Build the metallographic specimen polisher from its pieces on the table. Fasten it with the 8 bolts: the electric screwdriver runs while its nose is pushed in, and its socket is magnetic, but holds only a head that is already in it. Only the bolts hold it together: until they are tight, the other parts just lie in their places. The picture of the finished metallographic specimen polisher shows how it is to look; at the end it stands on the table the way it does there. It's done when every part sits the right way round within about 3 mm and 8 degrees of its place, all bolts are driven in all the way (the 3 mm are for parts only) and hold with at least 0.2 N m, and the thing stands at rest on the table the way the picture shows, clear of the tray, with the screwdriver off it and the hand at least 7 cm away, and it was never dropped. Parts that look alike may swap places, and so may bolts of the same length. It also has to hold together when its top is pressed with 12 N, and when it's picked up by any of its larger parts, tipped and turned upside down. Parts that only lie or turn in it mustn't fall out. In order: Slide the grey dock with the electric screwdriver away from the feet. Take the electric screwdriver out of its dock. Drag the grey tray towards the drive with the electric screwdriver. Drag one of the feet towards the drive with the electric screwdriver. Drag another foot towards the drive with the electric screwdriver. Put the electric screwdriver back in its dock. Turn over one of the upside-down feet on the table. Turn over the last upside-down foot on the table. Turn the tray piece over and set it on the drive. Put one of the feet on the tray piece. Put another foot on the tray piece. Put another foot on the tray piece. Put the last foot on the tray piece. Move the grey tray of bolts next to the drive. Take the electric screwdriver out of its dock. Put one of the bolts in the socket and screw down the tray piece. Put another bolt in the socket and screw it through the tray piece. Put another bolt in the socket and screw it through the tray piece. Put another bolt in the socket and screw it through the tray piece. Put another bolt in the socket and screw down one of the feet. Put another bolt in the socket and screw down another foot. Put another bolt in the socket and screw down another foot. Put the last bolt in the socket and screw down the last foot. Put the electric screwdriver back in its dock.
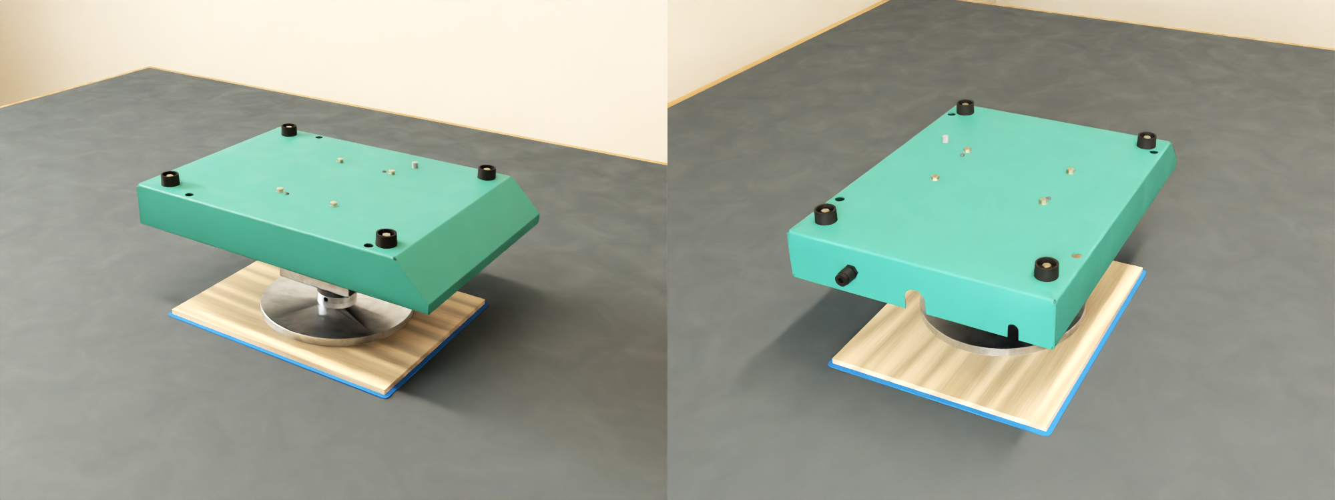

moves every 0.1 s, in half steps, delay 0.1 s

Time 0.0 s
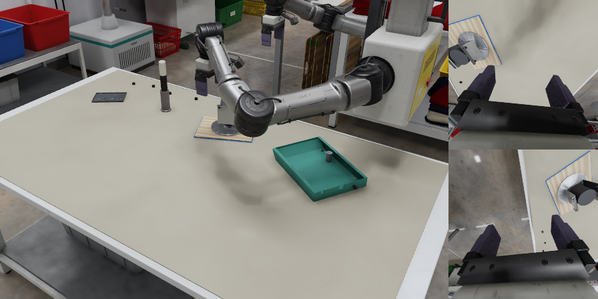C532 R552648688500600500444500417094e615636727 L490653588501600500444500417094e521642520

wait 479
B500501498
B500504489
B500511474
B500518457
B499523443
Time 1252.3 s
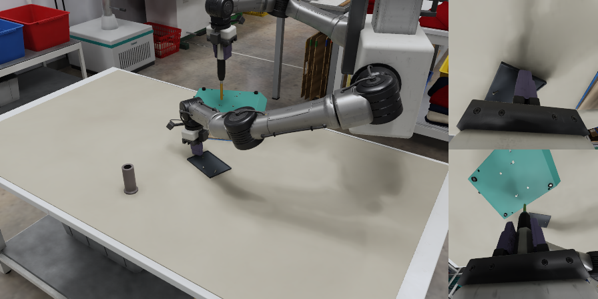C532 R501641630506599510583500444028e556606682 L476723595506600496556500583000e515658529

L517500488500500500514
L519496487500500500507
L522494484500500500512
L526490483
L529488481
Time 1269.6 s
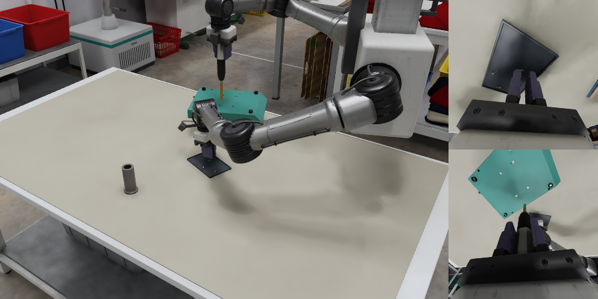C532 R501641630506599510583500444028e556606682 L487720588506600496556500583012e513660514

L503500490500516500500
L506500485500526500500
L507500483500532500500
L507500485500530500500
L506500487500526500500
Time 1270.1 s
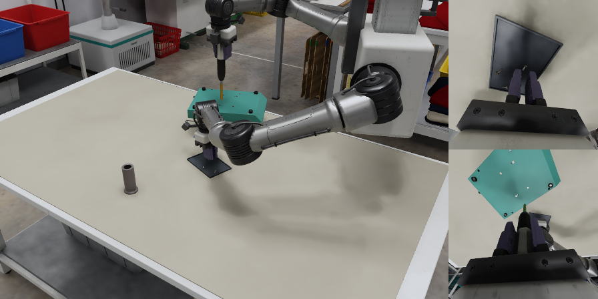C532 R501641630506599510583500444028e556606682 L489720584505600495571500570012e512659511

L504500494500516500500
hold
hold
hold
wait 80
L497502499500504500500
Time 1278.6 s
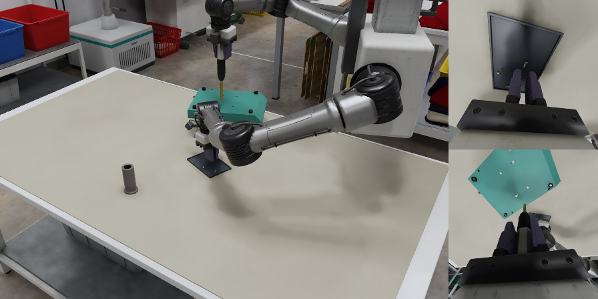C532 R501641630506599510583500444028e556606682 L490720583504600495578500563012e512659509

L497512499500510500500
L496520499500512500500
L498520501499510498500
L500516500
L500510500500502500500
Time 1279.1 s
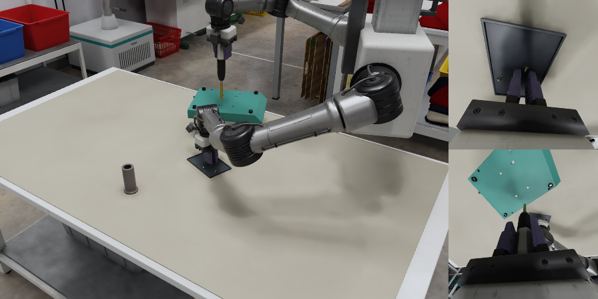C532 R501641630506599510583500444028e556606682 L489723583505600494582499557012e512660510

L498508501
hold
hold
L499502503500500500494
hold
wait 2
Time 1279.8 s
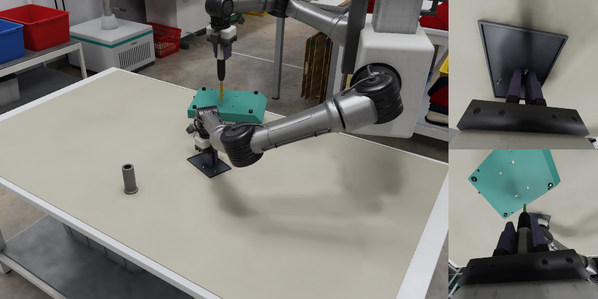C532 R501641630506599510583500444028e556606682 L489725583504600494582500557008e513661511

hold
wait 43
L502500499
L502490499
L500476500
L496460501500498506500e487472494
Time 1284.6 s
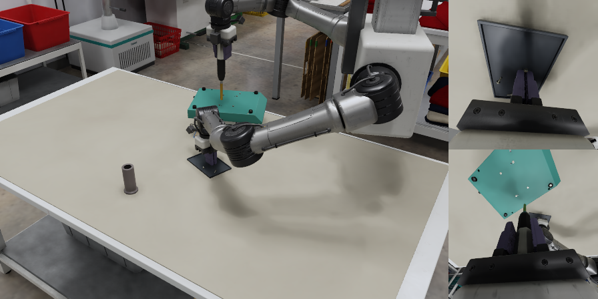C532 R501641630506599510583500444028e556606682 L489724583504600494583500556002e512660511

L496450501498496513500
L500458500500492523500
L502474499501488534500
R500498500 L503486497506484547500
L501488496512480559500
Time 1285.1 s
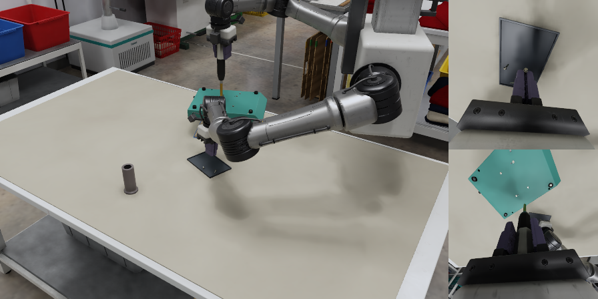C532 R501641630506599510583500444028e556606682 L489714583488599494578513561002e510654507

L496486495524478570500
L494486496536480574500
R499500490 L492486496548486572500
R495504474 L491484499559494566500
R489506455 L489482498565502560500
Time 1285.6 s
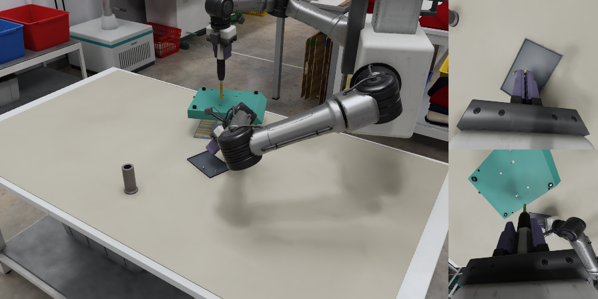C532 R501641630506599510583500444028e556606682 L488711582433574510549534580002e511658499

R481506439 L489482498565508554500
R475506422e455494444 L491484499557512542500
R471510411 L494486502548514530500
R467512404 L494490500535512522500
R464516402 L496494499524508515500
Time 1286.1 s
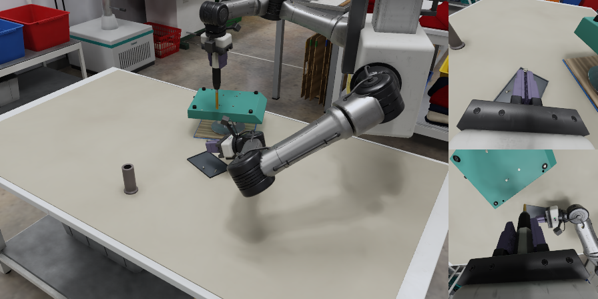C532 R496644612506599510583500444028e546605669 L486706582413525542545507589002e518669486

R467516406e456502416
R472516408 L498498501503502503500
R478518425
R483526446
R491530475
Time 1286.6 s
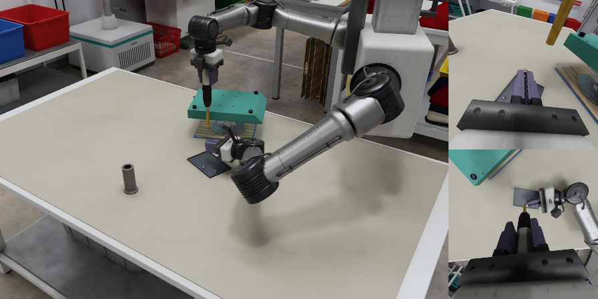C532 R488649588507599510583500444028e535607648 L485705582413514548548501588002e520671484

R498528494
R501516502
hold
hold
hold
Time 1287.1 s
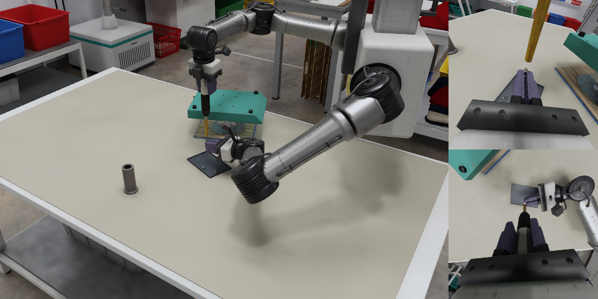C532 R487654585506599510583500444028e534611646 L485705582413514548548501587002e520671484

hold
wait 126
R500500500
R500506500
R500514500
R500518500
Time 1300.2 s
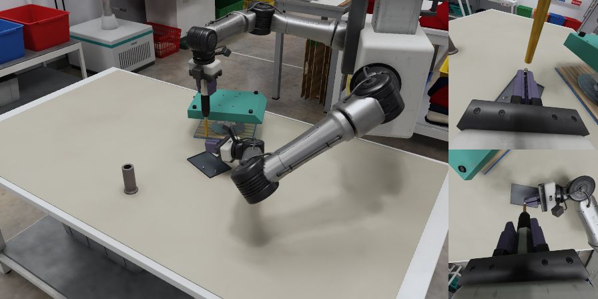C532 R487655585506599510583500444028e534611646 L485705582413514548548501587002e520671484

R500516500
R500510500
R500506500
R500504500
R500506500 L500498500
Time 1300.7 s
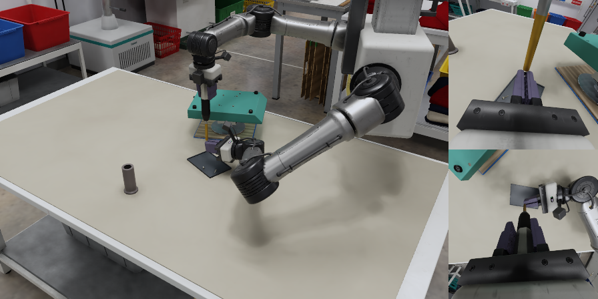C532 R487659585506599510583500444028e533613646 L485706582413515548548501588003e520671484

R501506502 L500496500503500503500
R501506502e501496502 L498494501505500507500
R500508500 L499494503505500509500
R500508500 L499496503505500509500
R502510499 L499496503505500509500
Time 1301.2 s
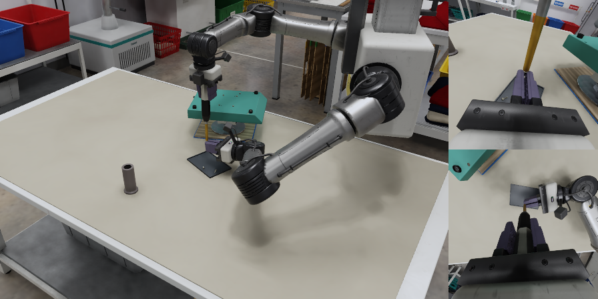C532 R488660585506599510583500444028e534613646 L485706583413510548548501587003e520672484

R502510499 L498496501505500507500
R500508500
R498506501
hold
R499506498
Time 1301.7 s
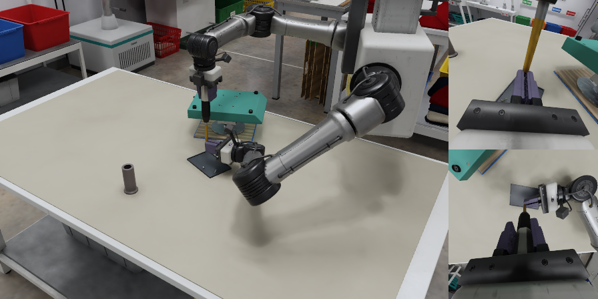C532 R488660585506599509583500444028e533613646 L485706583413506548549500587003e521673484

R501506497
R502506499
hold
R501504502
R501502502
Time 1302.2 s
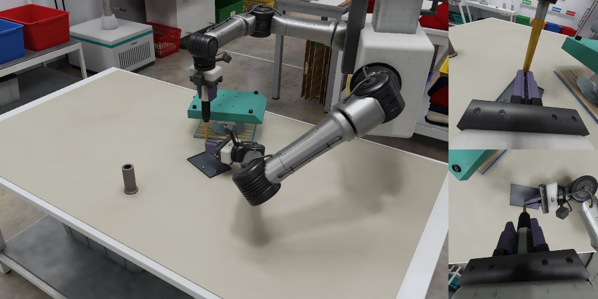C532 R488660585506599510583501444028e534613647 L485706583413506549549500587003e521673484

R500500500
R498500501
R497498499
hold
hold
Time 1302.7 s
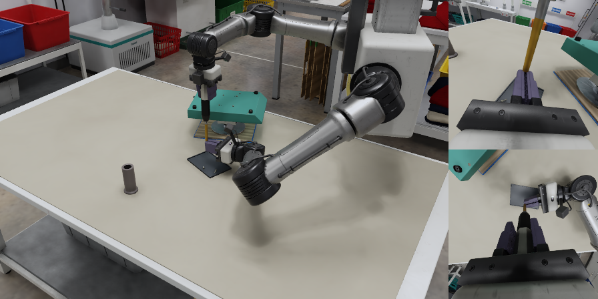C532 R487659585506599510583500444028e534613646 L485705583413506548548500588002e521673484

hold
hold
hold
R500502500
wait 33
L500498500500500500510
hold
hold
hold
hold
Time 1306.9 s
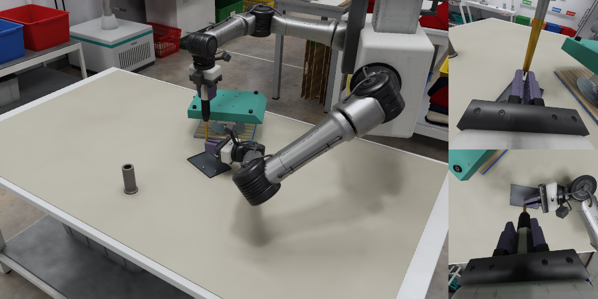C532 R487659585506599509583500444028e533613646 L485705583413506548548500587012e521673484

hold
hold
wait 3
R500498500
R499486498
R499476498
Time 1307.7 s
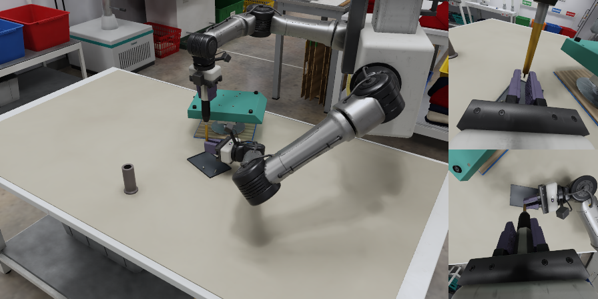C532 R488660585506599510583500444028e533613646 L485705583413506548548500588012e521673484

R499472498
R500474500
R500484500
hold
R500498500
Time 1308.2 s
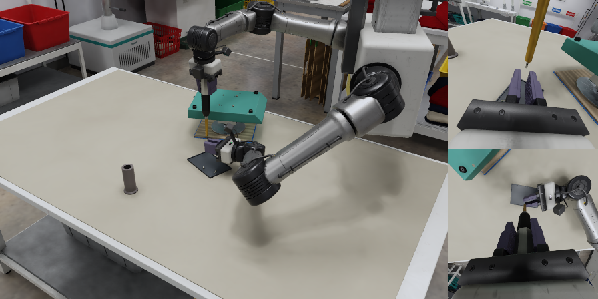C532 R488654585506599510583500444028e534611646 L485705583413506548548500588012e521673484

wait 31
R498488505
R496474512
R492456526 L498500501
R489442542
R482450563e517472532
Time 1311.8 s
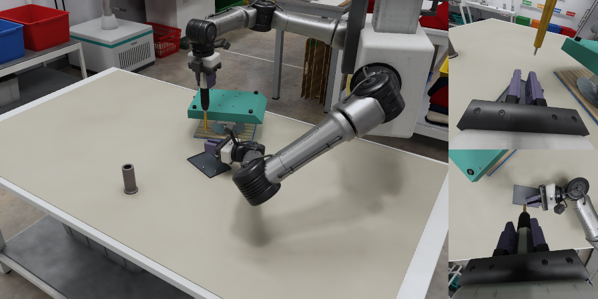C532 R487648589506599510583500444028e534608647 L485705583413506548548500588012e521673484

R476472584
R473490594
R472494597
R473494594
R475494591e519496536
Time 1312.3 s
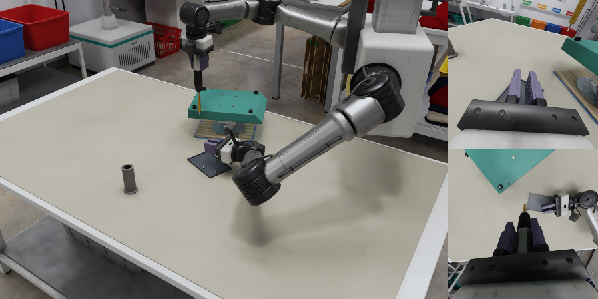C532 R480643612506599509583500444028e539606658 L485705583413506548548500587012e521673484

R475498587
R474500579
R479504560
R485502541
R493502522
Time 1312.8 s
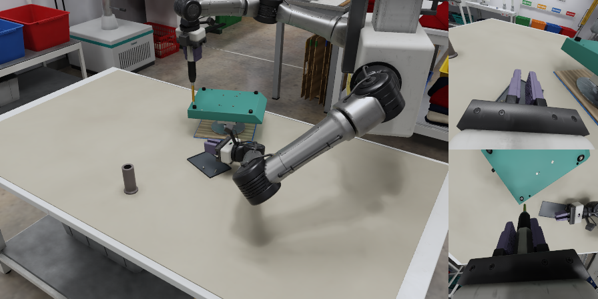C532 R474643631506599510583500444028e543606664 L485705583413506548548500587012e521673484

R496500508
hold
hold
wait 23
L500500500499498498500
L502502499499496490500
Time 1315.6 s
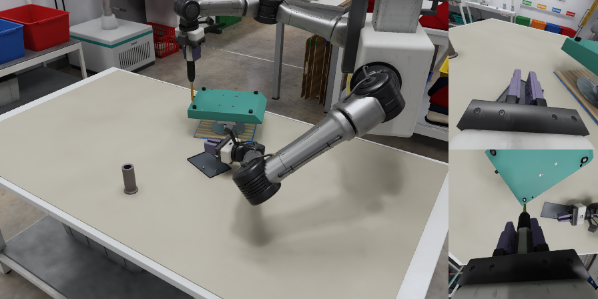C532 R473643633506599510583500444028e543607665 L485705583413506548548500588012e521673484

L504502499499492479504
L508502497498484465500
L511504496499476449500
L515504495505468435500
L517504494512460426504
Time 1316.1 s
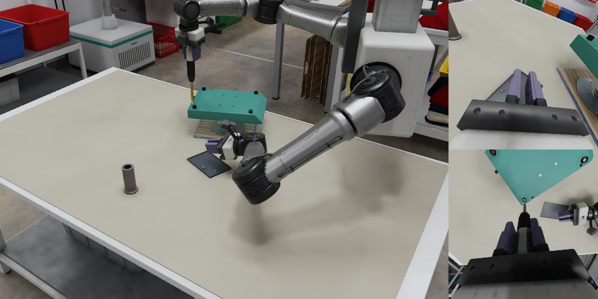C532 R473643633506599510583500444028e543607665 L487706582412528538537490592012e521672485

L516504497518454424500
L515504499521446427500
L511504502525440432500e504522543
L510504503527432438500
L503502501528426446503
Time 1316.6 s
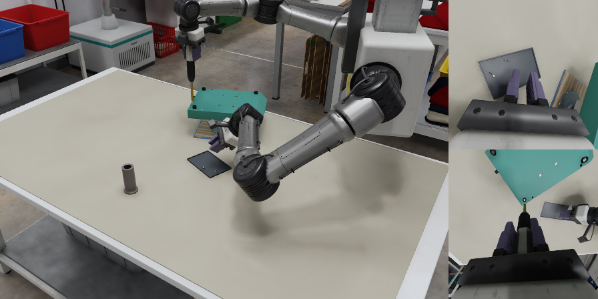C532 R473643633506599510583500444028e543607665 L491707581437576514479466592016e522676493

R500496500 L500502500528422452500
L496504499526420459494
L494504500522416465500
L493506498519412470500
L490506497517412475505
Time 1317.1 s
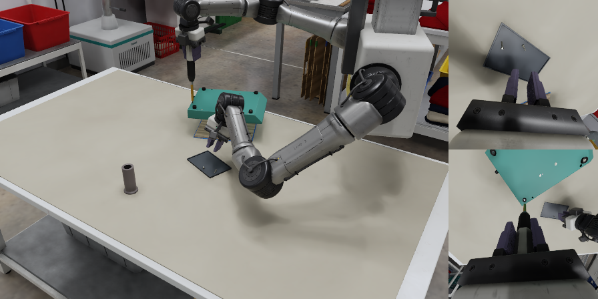C532 R473643633506599510583500444028e543607665 L491707581470595501414472542019e527684505

L489506493514410480500
L490504491513408483500
L492506488510406486500
L491508486507406489500
L491510486506406492500
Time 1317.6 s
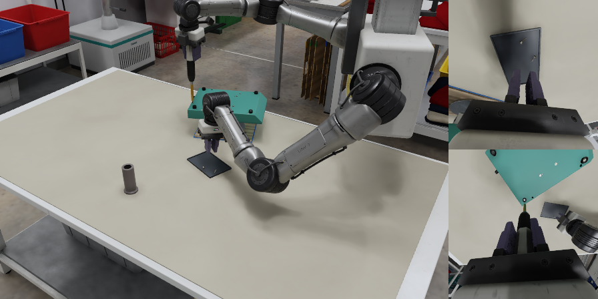C532 R473643633506599510583500444028e543607665 L488709580489599497409489460014e533690515

L493508486504406494500e513510514
L496508482503406497500e497500492
L497508478502404499500e490496478
L498506477502404499500e491496475
L502506480500404500500e493498475
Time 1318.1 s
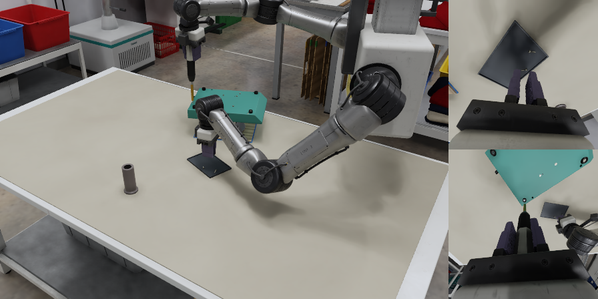C532 R473643633506599510583500444028e543607665 L487711575498600496472495404014e536692516

L507506483501404502500e494498477
L509506484499404504500e498502475
L511506483500404506500e502504476
L511506483500408506500e502506476
Re502492499 L512504487500418506500e504504480
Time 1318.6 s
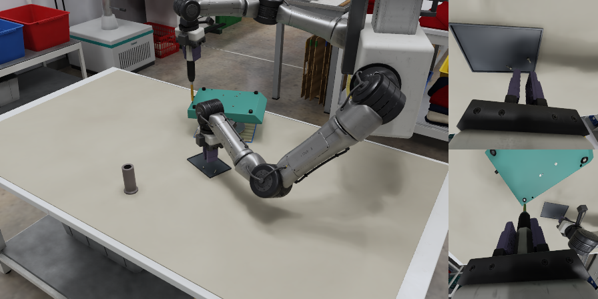C532 R473643633506599510583500444028e543607665 L489713570499600494556496417014e535692510

L511504490500430506500e502502482
L506512494500446506500e500500483
L503520497501464504500e499500484
L502526499500482500500e494496483
L500526500500494500500e490492484
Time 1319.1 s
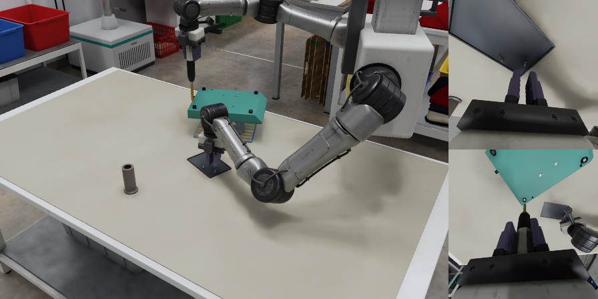C532 R473643633506599510583500444028e543606665 L491716568498600494592500461014e535693505

L500516500
hold
L501500502
hold
L498500501
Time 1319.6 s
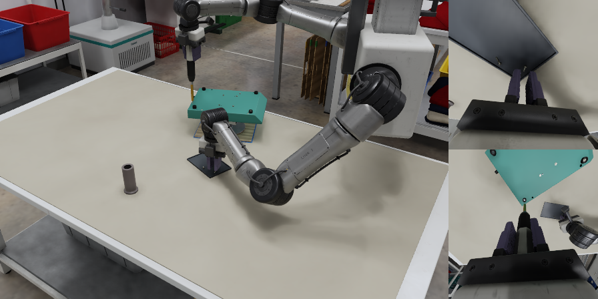C532 R473643633506599510583500444028e543606665 L492719568498600494593500463014e534692503

hold
hold
hold
hold
hold
L500500500
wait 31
L500502500
L499508498
L498516494
L498518494
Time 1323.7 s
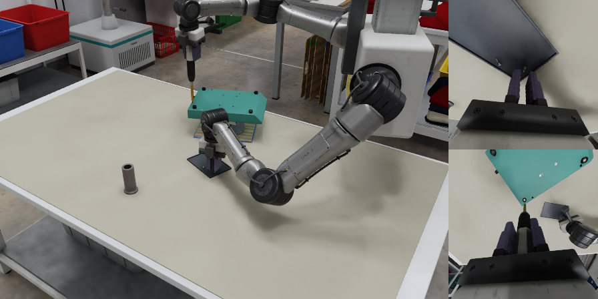C532 R473643633506599510583500444028e543606665 L492720567498600494593500463014e534692503

L499518496
L499512498
L502508499
hold
hold
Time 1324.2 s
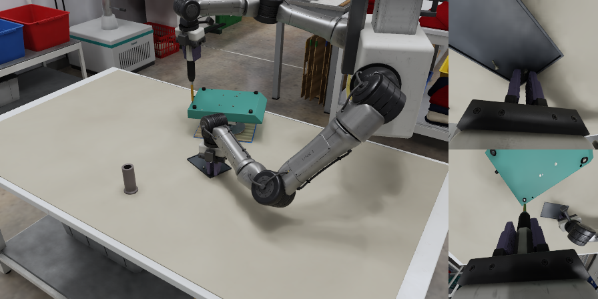C532 R473643633506599510583500444028e543606665 L491724566498600494593500463014e536693502

L501502502500500500493
hold
hold
hold
hold
hold
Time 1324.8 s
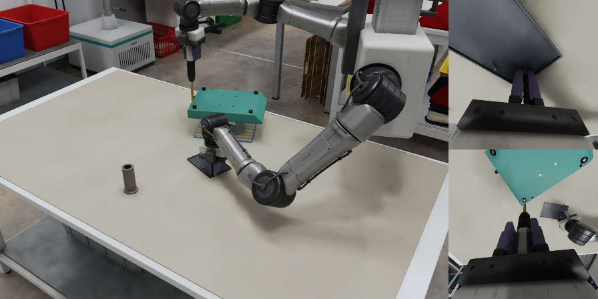C532 R473643633506599510583500444028e543606665 L492724567498600494593500463006e536693502

hold
hold
hold
hold
hold
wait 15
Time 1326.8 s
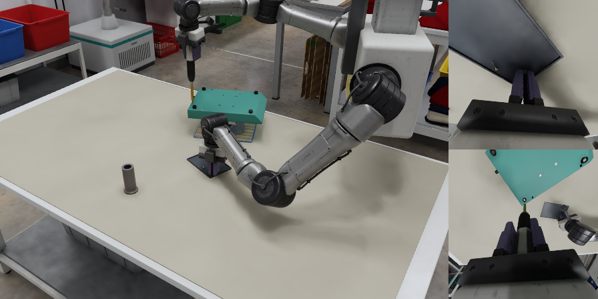C532 R473643633506599510583500444028e543606665 L492724567498600494593500463006e536693502

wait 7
L501500502
L498500507
L498500511
L496500514
L497500516
L498500518
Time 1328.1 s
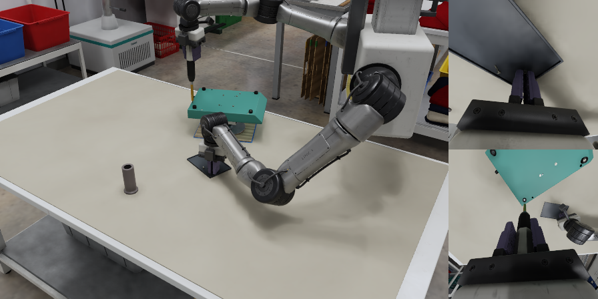C532 R473643633506599510583500444028e543606665 L491724569498600494593500463006e535693504

L498498518
L497498516
L496498514
L496500514
L498500511
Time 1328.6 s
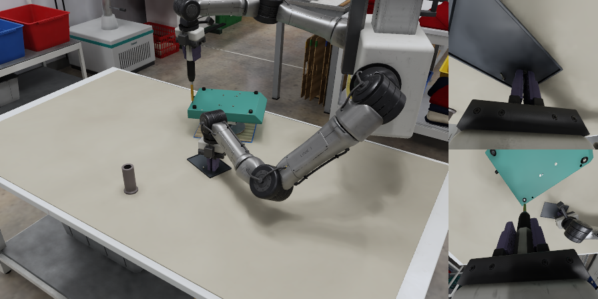C532 R473643633506599510583500444028e543606665 L491724573498600494593500463006e535692508

hold
L500500500500500500508
hold
hold
hold
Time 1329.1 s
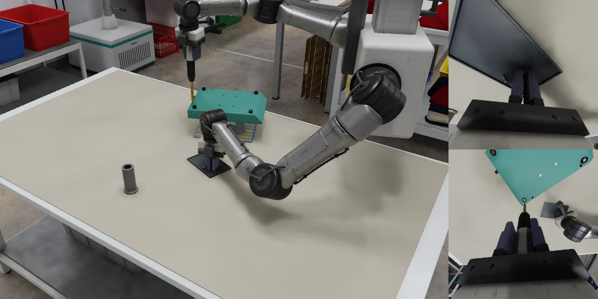C532 R473643633506599510583500444028e543606665 L490724574498600494593500463006e534692509

hold
hold
L500496500
L498488501
L497480499
L494480494500498500500
